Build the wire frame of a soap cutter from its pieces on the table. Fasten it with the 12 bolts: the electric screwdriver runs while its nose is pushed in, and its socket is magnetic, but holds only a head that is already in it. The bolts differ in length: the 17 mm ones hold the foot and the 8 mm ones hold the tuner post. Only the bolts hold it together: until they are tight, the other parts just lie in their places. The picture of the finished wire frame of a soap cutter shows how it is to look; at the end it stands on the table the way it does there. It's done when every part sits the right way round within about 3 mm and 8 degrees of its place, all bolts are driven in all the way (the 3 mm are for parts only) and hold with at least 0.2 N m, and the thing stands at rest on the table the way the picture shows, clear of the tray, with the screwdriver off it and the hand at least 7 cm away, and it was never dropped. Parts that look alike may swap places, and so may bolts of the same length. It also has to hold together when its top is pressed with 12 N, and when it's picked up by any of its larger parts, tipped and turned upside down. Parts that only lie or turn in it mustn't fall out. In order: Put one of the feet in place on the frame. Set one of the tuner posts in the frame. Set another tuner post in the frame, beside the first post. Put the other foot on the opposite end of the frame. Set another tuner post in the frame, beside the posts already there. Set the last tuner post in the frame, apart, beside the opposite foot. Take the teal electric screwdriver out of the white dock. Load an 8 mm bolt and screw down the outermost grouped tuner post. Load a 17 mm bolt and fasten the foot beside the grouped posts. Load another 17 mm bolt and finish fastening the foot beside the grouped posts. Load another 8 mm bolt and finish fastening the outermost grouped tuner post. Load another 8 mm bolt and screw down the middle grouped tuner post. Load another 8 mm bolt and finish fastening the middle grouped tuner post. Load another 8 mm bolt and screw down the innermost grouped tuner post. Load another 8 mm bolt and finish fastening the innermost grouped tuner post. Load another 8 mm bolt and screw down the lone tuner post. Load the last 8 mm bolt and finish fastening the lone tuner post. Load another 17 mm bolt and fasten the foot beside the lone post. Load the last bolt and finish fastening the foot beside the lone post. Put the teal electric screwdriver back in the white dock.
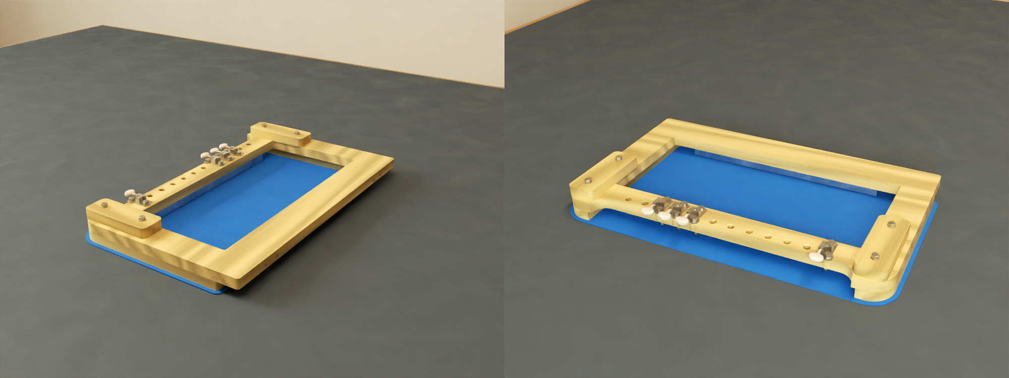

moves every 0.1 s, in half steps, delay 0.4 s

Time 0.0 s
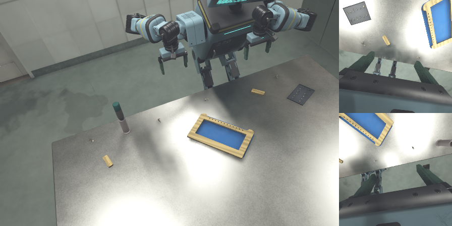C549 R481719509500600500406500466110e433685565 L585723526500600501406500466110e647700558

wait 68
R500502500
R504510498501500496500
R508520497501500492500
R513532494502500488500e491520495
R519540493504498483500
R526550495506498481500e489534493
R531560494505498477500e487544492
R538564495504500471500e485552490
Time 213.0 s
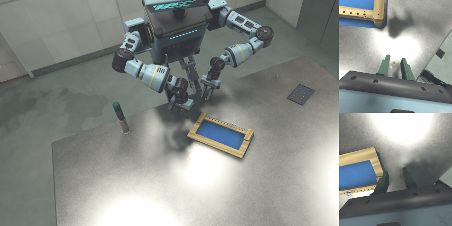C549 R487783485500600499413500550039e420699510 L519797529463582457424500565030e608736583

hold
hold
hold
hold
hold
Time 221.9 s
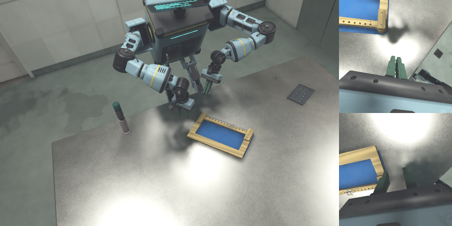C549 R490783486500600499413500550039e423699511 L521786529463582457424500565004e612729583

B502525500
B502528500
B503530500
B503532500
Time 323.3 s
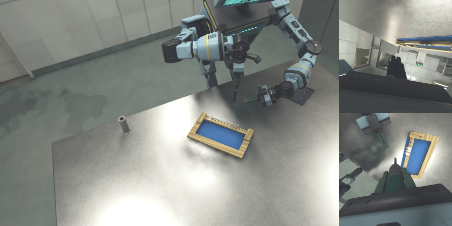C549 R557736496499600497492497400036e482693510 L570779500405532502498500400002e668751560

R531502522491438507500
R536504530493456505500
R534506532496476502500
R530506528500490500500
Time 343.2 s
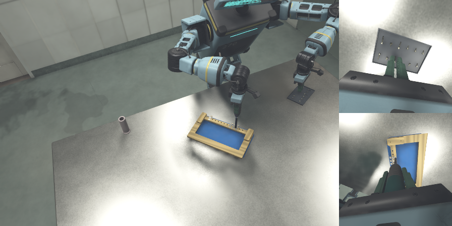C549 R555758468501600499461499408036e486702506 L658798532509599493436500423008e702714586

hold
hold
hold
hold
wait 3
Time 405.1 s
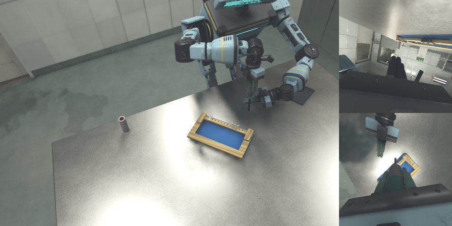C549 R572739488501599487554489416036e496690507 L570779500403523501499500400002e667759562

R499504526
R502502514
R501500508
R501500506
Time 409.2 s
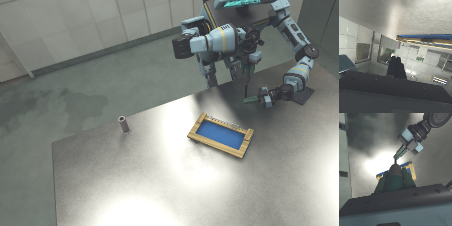C549 R571737507500599483578489438036e494687509 L570779500403523501499500400002e667759562

R500506500
R500504500
R500500498
R499500496500502500500
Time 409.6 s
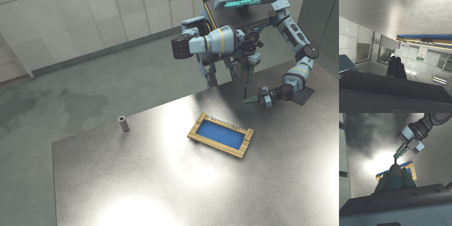C549 R570739506500599483578489438036e493688509 L570779500403523501499500400002e667759562

R498500488506506499500
R499498480514512498500
R499498476520516497500
R499498474520520497500
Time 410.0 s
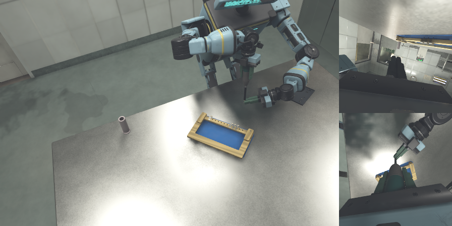C549 R570740506500599484578489438036e493688509 L570779500403523501499500400002e667759562

R500498482514530498500
R501498490508540499500
R499498496502546500500e501488504
R500496500500550500500
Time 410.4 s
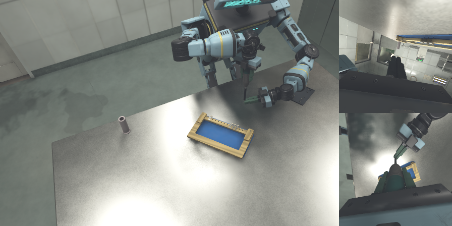C549 R570740502500600495571496430036e493691508 L570779500403523501499500400002e667759562

R500496500498552500500
R500498502498552500500
R500498502500554500500e497486506
R500498502500554498500
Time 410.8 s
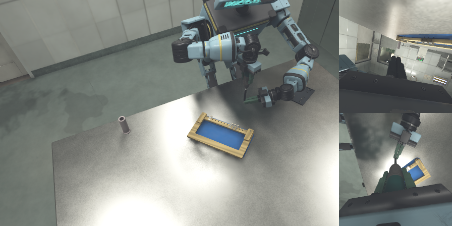C549 R570740500501600501547500412036e493690508 L570779500403523501499500400000e667758562

R500498500500552500500
R500498500500550500500
R500498500500550500500e499486508
R500498502500550500500
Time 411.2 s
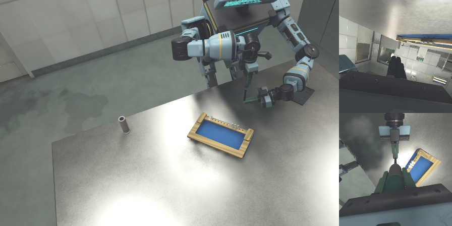C549 R570740500501600500508500400036e493688509 L570779500403523501499500400001e667758562

R500498502498538500500
R500498502498522500500
R500500500500506500500
R500498498500496500500
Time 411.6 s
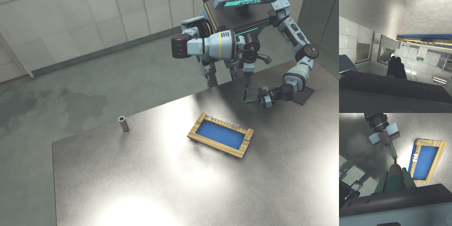C549 R570740500501600500471500404036e493686510 L570779500403523501499500400001e667759562

R500498500500494500500
R500496500
hold
R500496500
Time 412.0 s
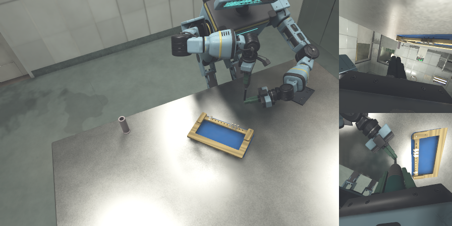C549 R570740500501600499458500409036e493685510 L570779500403523501499500400001e667759562

R500496500
hold
hold
hold
hold
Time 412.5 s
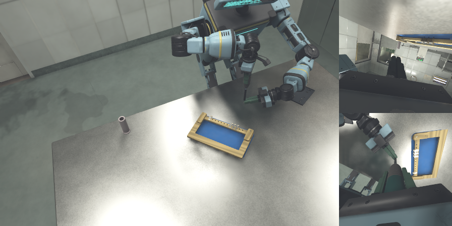C549 R570740500501600499460500408036e493686510 L570779500403523501499500400001e667759562

hold
hold
hold
hold
hold
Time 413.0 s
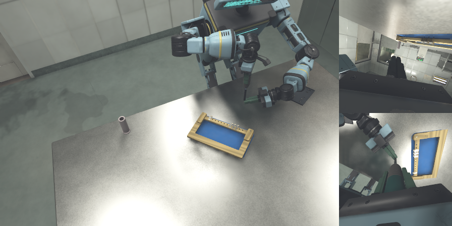C549 R570740500501600499460500408036e493686510 L570779500403523501499500400001e667759562

hold
hold
hold
hold
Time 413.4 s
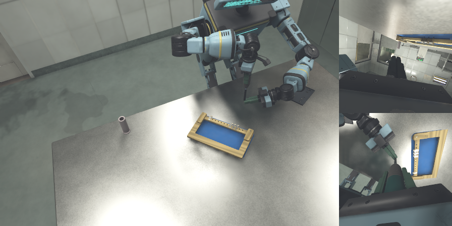C549 R570740500501600499460500408036e493686510 L570779500403523501499500400001e667759562

hold
hold
hold
hold
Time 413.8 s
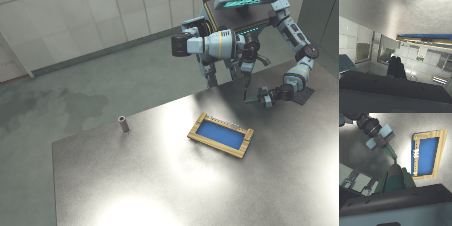C549 R570740500501600499460500408036e493686510 L570779500403523501499500400002e667759562

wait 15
L500502500500500500515
L500502500500500500507
hold
hold
R500496502
R500494502 L508498501
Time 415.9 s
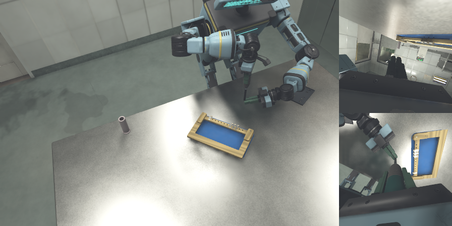C549 R570740500501600499460500408036e493686510 L570779500403523501499500400011e667759562

R500490500 L518496502
R498486488 L534494502498500498500
R497486476 L547492502498502496500
R496492456e504502498 L567498505492504485500
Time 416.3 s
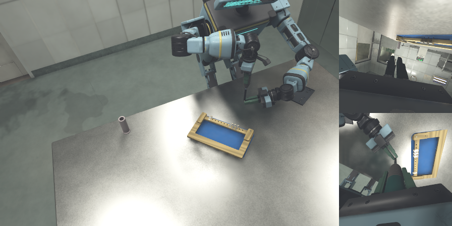C549 R570739500501600499460499408036e493685510 L570779500403523501499500400008e667759562

R498502438 L584504511487504474500
R496512422 L595512516481506462500
R495522412e517522488 L597518520476510455500e559434521
R491524402 L602520521473516447500
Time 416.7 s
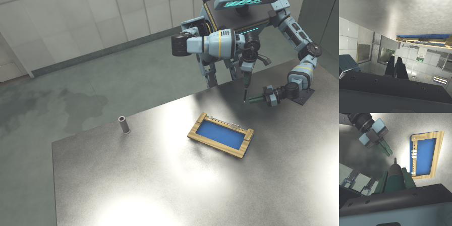C549 R570737497501600499460500408036e493685510 L578778500403525502498499400008e671758564

R489524399 L607520520474518443500
R491524400e532524486 L609522520476520443500
R494522408 L607522520479522444500
R498522424 L610520522481524444500e527442519
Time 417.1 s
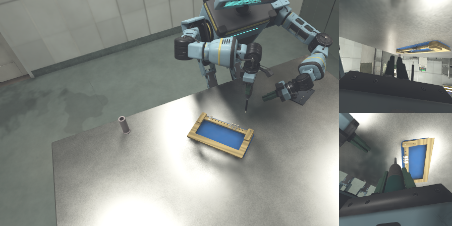C549 R569741479501600500460500408036e496689508 L599781504415552500490484402008e684747569

R498528440 L614520524484526442500
R499526462 L614516522486528441500
R497524480 L609516520489528443500e514460514
R501516494 L601522517493526448500
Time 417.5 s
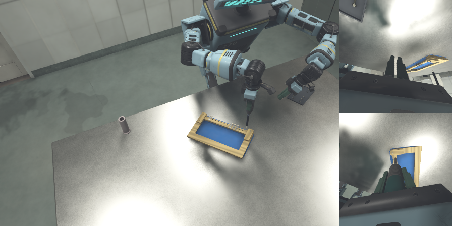C549 R567746459501600500460500408036e503694505 L622786508443582499467476409008e692733573

R502508500 L591528515496522454500
R502502502 L566532512498516466500
L539532509499510480500
L517528504501506490500e498502496
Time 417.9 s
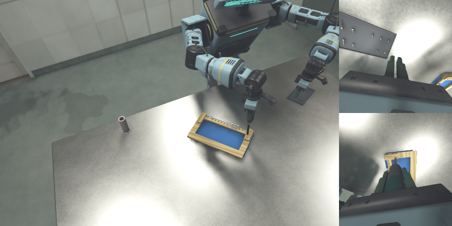C549 R566752452501600499460500408036e508700503 L648790513486599498439489421008e697722578

R500498500 L506520501
L500510500
hold
hold
